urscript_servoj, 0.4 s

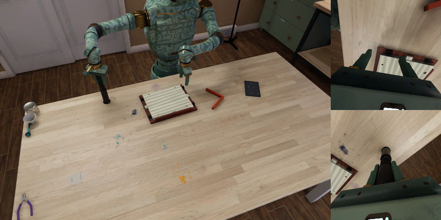R joints 114 81 -94 78 -130 118 -12, 472 -588 163, 0 0 -100, -51 -86 0, 33. L joints 90 -3 -78 73 113 -119 26, 522 -70 77, 0 -1 -100, 100 5 0, 77. Torso joints 212. Base. Camera 1552 -535 1030, -64 20 -74, 32 95 -1
servoj([1.9936, 1.4059, -1.6428, 1.3614, -2.2623, 2.0662, -0.2086]) # right
rq_move(179) # right
servoj([1.5645, -0.0465, -1.3654, 1.2690, 1.9700, -2.0796, 0.4508]) # left
rq_move(78) # left
set_torso([0.212])
set_base([0.000, 0.000, 0.0000])

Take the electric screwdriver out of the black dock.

servoj([2.1001, 1.3818, -1.6350, 1.3305, -2.3753, 2.2455, -0.3235]) # right
rq_move(255) # right
servoj([1.5831, 0.0939, -1.3596, 1.3847, 2.0352, -2.0786, 0.5390]) # left
rq_move(0) # left
set_base([0.000, 0.000, -0.0001])
